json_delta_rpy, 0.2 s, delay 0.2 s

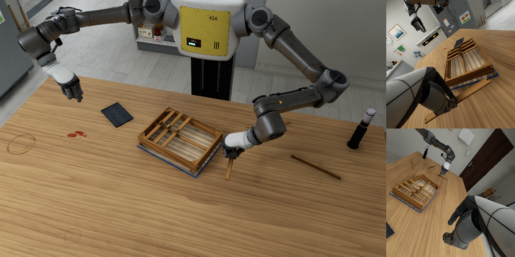R 597 -379 1053, 1 1 -100, 35 94 1, 11, tips 15 32 134, 17 70 135, 7 47 80, -11 44 71. L 590 223 884, 1 -3 -100, -3 100 -3, 0, tips 17 -42 134, 17 -60 135, 7 -49 68, -12 -47 60. Base. Camera 1333 275 1816, -66 -18 -73, -26 97 -1

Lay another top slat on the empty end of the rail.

{"left": {"position": {"x": -19.8, "y": -37.4, "z": -3.3}, "rotation": {"roll": -0.6, "pitch": 0.0, "yaw": -4.8}}}
